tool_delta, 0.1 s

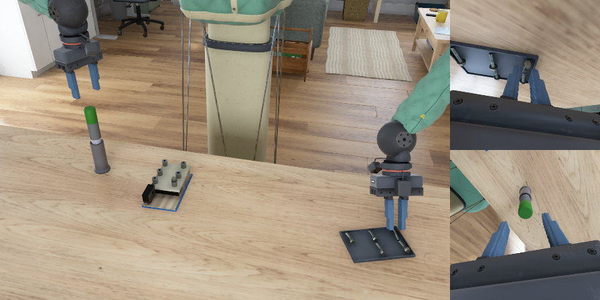R -372 455 977, 0 100 0, -56 0 -83, 56. L 414 690 708, 2 86 -51, 100 0 4, 18. Base. Camera 721, 0 55 83, 100 0 0

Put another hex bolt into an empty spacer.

R500500500 L503496506496500493500 B500500500
